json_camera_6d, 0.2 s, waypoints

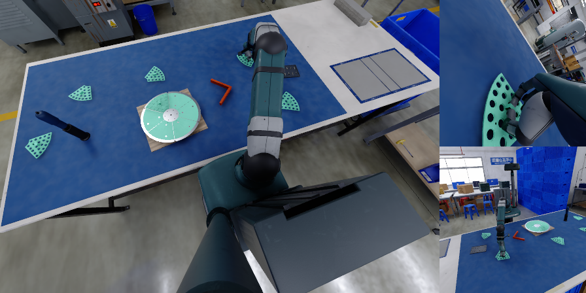R 182 -563 940, 22 31 93, -21 -91 35, 0, tips 18 36 105, 21 54 107, 7 44 66. Base. Camera 676, 0 -36 -93
{"arm": {"position": [0.182, -0.563, 0.940], "rotation": [-0.954, 0.269, 0.136, -0.207, -0.913, 0.352], "gripper": 0.000, "thumb": [0.018, 0.036, 0.105], "index": [0.021, 0.054, 0.107], "middle": [0.007, 0.044, 0.066]}, "base": [0.000, 0.000, 0.000]}

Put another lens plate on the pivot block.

{"arm": {"position": [0.181, -0.563, 0.940], "rotation": [-0.981, 0.163, 0.102, -0.116, -0.926, 0.360], "gripper": 0.000, "thumb": [0.018, 0.041, 0.103], "index": [0.020, 0.050, 0.104], "middle": [0.007, 0.043, 0.065]}, "base": [0.000, 0.000, 0.000]}
